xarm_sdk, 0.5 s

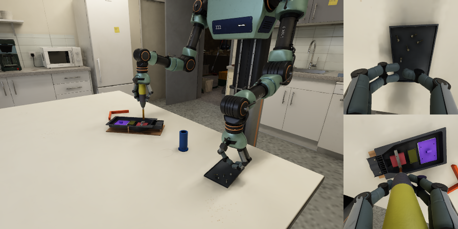R 478 -285 934, 1 -3 -100, 50 -86 3, 28, tips 0 -22 146, 12 23 146, -12 22 146. L 446 299 798, -9 5 -99, 8 -100 -6, 5, tips 0 12 130, 12 -11 131, -12 -10 131. Base. Camera 996 618 1221, -59 -73 -35, -78 63 0
right.set_servo_cartesian([478.5, -285.4, 933.9, 178.3, 0.2, 30.2])
right.set_gripper_position(187)
right.move_thumb(0.0, -22.4, 145.5)
right.move_index(11.5, 23.0, 146.1)
right.move_middle(-11.5, 21.9, 146.1)
left.set_servo_cartesian([446.2, 299.1, 797.7, -176.8, 4.9, 4.9])
left.set_gripper_position(33)
left.move_thumb(0.0, 11.6, 129.6)
left.move_index(11.5, -10.5, 130.5)
left.move_middle(-11.5, -10.2, 130.8)
base.move(0.0, 0.0, 0.0)

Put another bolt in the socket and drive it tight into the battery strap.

right.set_servo_cartesian([478.4, -285.3, 931.2, 178.3, 0.2, 30.3])
right.set_gripper_position(86)
right.move_thumb(0.0, 0.0, 136.4)
right.move_index(11.5, 2.3, 138.2)
right.move_middle(-11.5, 2.5, 139.2)
left.set_servo_cartesian([446.2, 299.3, 797.5, -176.8, 4.9, 4.9])
left.set_gripper_position(34)
left.move_thumb(0.0, 12.4, 129.6)
left.move_index(11.5, -10.4, 130.6)
left.move_middle(-11.5, -10.3, 130.8)
base.move(-0.1, 0.2, 0.0)
